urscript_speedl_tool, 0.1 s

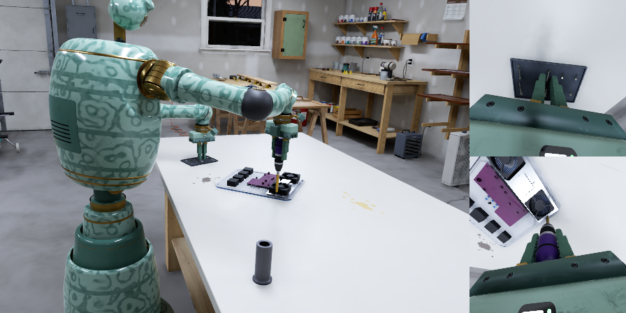R 174 393 1364, -1 100 0, 70 0 -71, 32. L -133 528 1769, 0 100 0, -85 0 -52, 11. Base. Camera 557, 1 28 96, 100 -4 0

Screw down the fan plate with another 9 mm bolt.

speedl(in_tool([0.005, 0.002, 0.024, 0.00, 0.00, 0.00]), a=5) # right
rq_move(255) # right
speedl(in_tool([-0.006, 0.004, 0.040, 0.00, 0.00, 0.00]), a=5) # left
rq_move(229) # left
set_base([0.000, 0.000, 0.00])
